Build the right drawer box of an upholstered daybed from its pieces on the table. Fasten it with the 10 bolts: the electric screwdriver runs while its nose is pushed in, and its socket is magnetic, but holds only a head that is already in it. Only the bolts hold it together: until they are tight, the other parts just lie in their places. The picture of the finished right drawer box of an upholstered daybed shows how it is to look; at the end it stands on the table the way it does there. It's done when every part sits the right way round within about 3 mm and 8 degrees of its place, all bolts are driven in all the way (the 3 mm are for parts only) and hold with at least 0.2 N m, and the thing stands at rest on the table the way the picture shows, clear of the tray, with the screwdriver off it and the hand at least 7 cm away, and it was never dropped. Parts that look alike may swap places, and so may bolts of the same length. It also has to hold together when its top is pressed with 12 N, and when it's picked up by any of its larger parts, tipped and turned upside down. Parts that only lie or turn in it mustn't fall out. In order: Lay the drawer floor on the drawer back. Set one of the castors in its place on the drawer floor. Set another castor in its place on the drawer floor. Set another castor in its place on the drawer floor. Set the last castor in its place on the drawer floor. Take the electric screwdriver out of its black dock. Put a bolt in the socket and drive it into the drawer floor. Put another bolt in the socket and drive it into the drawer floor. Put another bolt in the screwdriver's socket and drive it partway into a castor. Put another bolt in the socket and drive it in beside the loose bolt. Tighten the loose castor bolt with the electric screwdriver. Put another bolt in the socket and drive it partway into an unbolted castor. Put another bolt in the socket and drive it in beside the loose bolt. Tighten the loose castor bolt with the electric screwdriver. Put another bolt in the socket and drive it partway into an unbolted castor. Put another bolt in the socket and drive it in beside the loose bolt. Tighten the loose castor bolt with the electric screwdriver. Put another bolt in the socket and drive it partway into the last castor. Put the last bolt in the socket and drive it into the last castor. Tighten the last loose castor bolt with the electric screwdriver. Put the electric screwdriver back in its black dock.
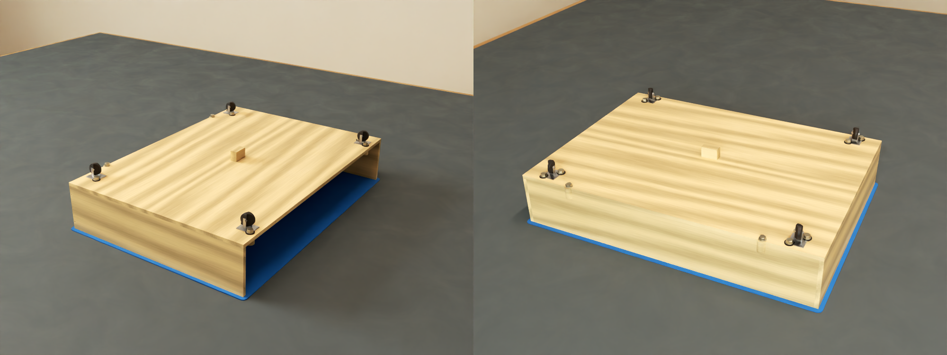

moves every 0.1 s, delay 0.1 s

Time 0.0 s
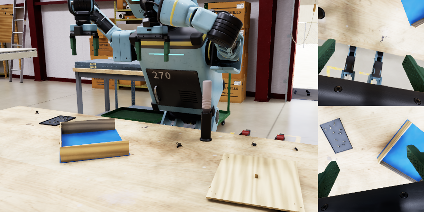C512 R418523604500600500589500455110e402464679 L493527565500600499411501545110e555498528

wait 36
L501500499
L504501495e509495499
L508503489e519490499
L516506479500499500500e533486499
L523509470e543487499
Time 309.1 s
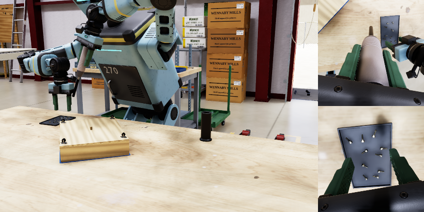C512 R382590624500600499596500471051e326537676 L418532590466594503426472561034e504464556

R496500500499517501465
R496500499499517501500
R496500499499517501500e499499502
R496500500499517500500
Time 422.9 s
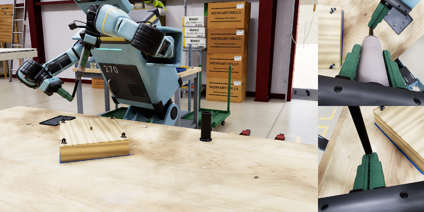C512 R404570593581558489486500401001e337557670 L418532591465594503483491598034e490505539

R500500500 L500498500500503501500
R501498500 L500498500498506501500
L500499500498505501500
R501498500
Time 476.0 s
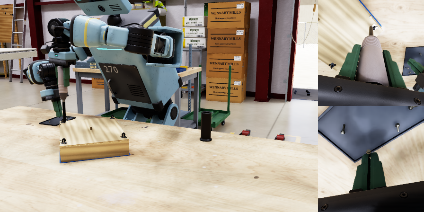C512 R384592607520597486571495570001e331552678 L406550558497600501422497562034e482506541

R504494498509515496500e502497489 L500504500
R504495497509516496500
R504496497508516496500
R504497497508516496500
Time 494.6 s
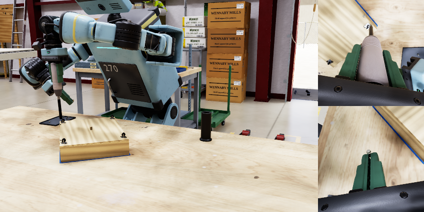C512 R403574594569571491486500401001e339557668 L399547563504600496422506562034e471502546

L501502500
L500501500
L500501500
L501502500
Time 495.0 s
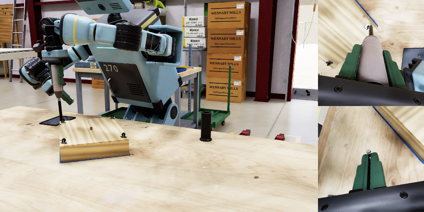C512 R403574594569571491486500401001e339557668 L399548562504600496422506562034e471503545

hold
hold
hold
hold
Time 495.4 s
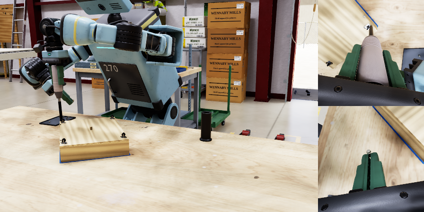C512 R403574594569571491486500401001e339557668 L399549562504600496422505562034e472504545

hold
hold
L500501500
L500503499
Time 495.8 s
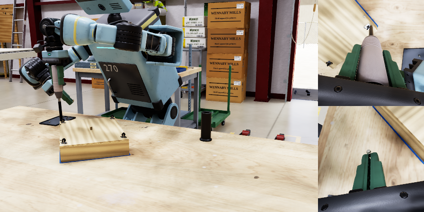C512 R403574594569571491486500401001e339557668 L399549562504600496422505562034e472504545

L500505499
L500506499
L500506500
hold
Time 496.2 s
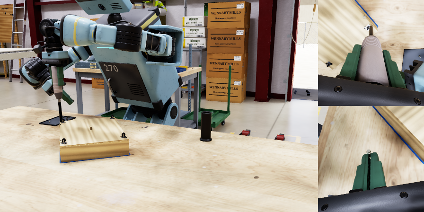C512 R403574594569571491486500401001e339557668 L399550562504600496422505562034e472504545

L500503500
hold
hold
hold
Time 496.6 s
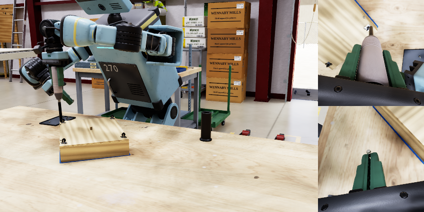C512 R403574594569571491486500401001e339557668 L399550562504600496422506562034e471504545

hold
hold
L500504500
hold
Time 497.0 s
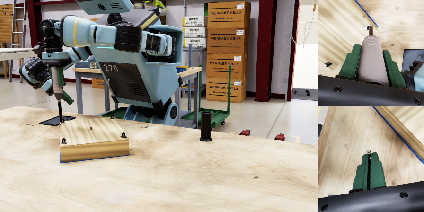C512 R403574594569571491486500401001e339557668 L399550562504600496422506562034e471504545

hold
L500503500500500500500
hold
hold
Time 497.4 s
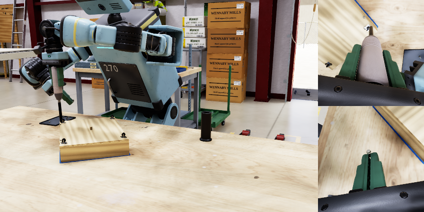C512 R403574594569571491486500401001e339557668 L399550562504600496422506562034e471504545

hold
hold
hold
hold
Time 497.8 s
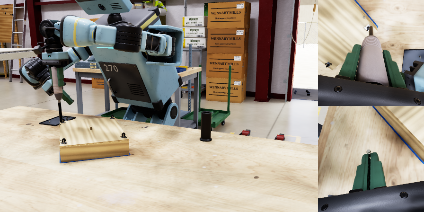C512 R403574594569571491486500401001e339557668 L399550562504600496422506562034e471504545

hold
hold
hold
hold
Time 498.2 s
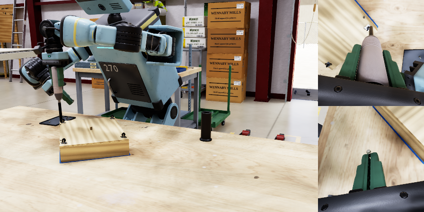C512 R403574594569571491486500401001e339557668 L399550562504600496422506562034e471504545

hold
hold
hold
hold
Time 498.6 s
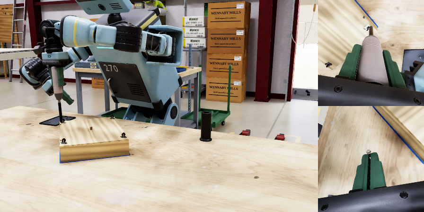C512 R403574594569571491486500401001e339557668 L399550562504600496422506562034e471504545

L499489500
L498468502
L498465502
L499481502
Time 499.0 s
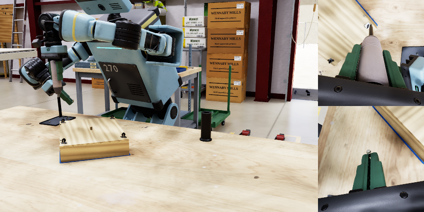C512 R403574594570571491486500401001e339557668 L398542563504600496422505562034e471502546

hold
hold
hold
hold
hold
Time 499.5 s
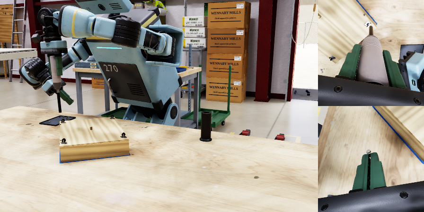C512 R403574594569571491486500401001e339557668 L398540563504600496422506562034e470500546

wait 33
L501499500
L503500498500500501500
L506501496501500502500e510499496
L510503493502500503500
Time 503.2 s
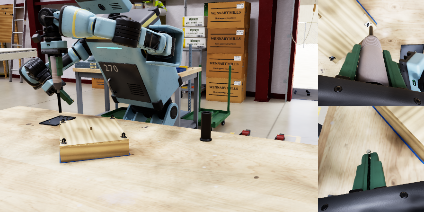C512 R403574594570571491486500401001e339557668 L399540562503600496422505562034e471500546

L514504491503500504500
L513504491504500504500
L510503493
L505501497501500501500
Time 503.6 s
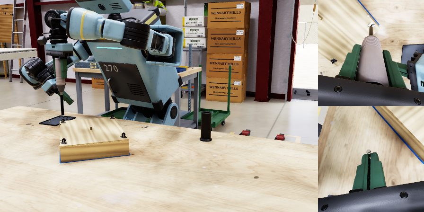C512 R403574594569571491486500401001e339557668 L404542559498600500422498562034e479502542

L502499499
hold
L500499500
hold
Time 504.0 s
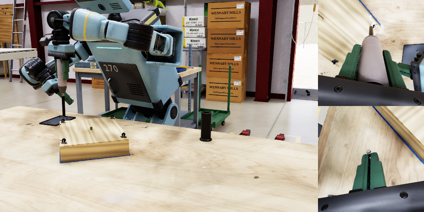C512 R403574594569571491486500401001e339557668 L406543558497600501422497562034e482503542

hold
hold
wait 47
L501500500500500501500
L503504498502500502500
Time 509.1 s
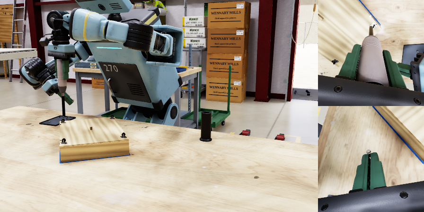C512 R403574594569571491486500401001e339557668 L405543558497600501422497562034e481503542

L505507497503500503500
L504510498502500503500
L502510499
L500508501
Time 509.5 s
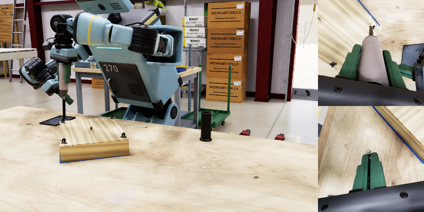C512 R403574594569571491486500401001e339557668 L407547557493600504422492562034e485506540

L499505501
L499503501
L500503500
L500504500
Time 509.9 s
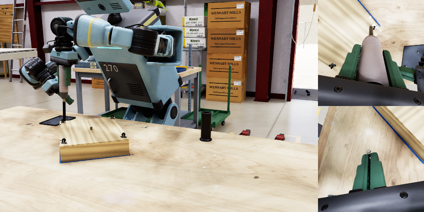C512 R403574594569571491486500401001e339557668 L407548557493600504422492562034e485507540

L500504500
hold
hold
hold
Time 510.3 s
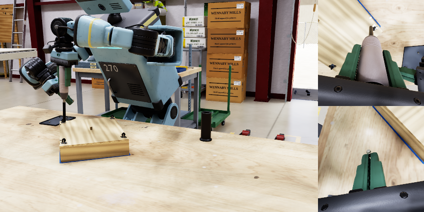C512 R403574594569571491486500401001e339557668 L407549557493600503422493562034e486508540

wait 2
L499501501
L499504501
L499505501
L500506501
